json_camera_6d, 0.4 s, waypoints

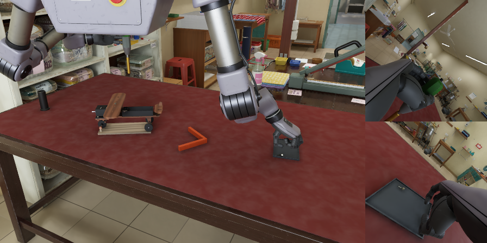R 396 105 1178, 1 90 43, 96 12 -26, 13, tips 15 27 108, 23 65 110, 5 44 74, -11 40 66, -27 37 59. L -243 -372 1296, 93 17 -33, -37 45 -81, 27, tips 15 -25 124, 22 -67 126, 5 -67 125, -13 -67 121, -31 -61 109. Base. Camera 1391, -1 -90 -43
{"right": {"position": [0.396, 0.105, 1.178], "rotation": [0.290, -0.414, 0.863, 0.957, 0.120, -0.264], "gripper": 0.013, "thumb": [0.015, 0.027, 0.108], "index": [0.023, 0.065, 0.110], "middle": [0.005, 0.044, 0.074], "ring": [-0.011, 0.040, 0.066], "little": [-0.027, 0.037, 0.059]}, "left": {"position": [-0.243, -0.372, 1.296], "rotation": [-0.013, -0.877, -0.479, -0.374, 0.449, -0.812], "gripper": 0.027, "thumb": [0.015, -0.025, 0.124], "index": [0.022, -0.067, 0.126], "middle": [0.005, -0.067, 0.125], "ring": [-0.013, -0.067, 0.121], "little": [-0.031, -0.061, 0.109]}, "base": [0.000, 0.000, 0.000]}

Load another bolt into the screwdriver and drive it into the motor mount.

{"right": {"position": [0.396, 0.105, 1.178], "rotation": [0.290, -0.414, 0.863, 0.957, 0.120, -0.264], "gripper": 0.013, "thumb": [0.015, 0.027, 0.108], "index": [0.022, 0.066, 0.109], "middle": [0.005, 0.044, 0.073], "ring": [-0.012, 0.040, 0.065], "little": [-0.027, 0.037, 0.059]}, "left": {"position": [-0.243, -0.373, 1.296], "rotation": [-0.013, -0.877, -0.479, -0.374, 0.449, -0.812], "gripper": 0.012, "thumb": [0.020, -0.057, 0.112], "index": [0.021, -0.048, 0.119], "middle": [0.005, -0.057, 0.122], "ring": [-0.015, -0.064, 0.121], "little": [-0.031, -0.061, 0.109]}, "base": [0.000, 0.000, 0.000]}
